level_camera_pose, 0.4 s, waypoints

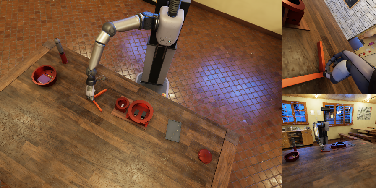R -229 1134 633, 0 100 -4, -8 -4 -100, 0, tips 14 34 90, 16 44 91, 6 37 56, -8 35 50. Base. Camera 1168, 9 85 52, 100 -10 0
R443784408500600496492496400000t500500500i500500500m500500500r500500500 B500500500

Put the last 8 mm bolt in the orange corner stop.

Rt501502500i500498498
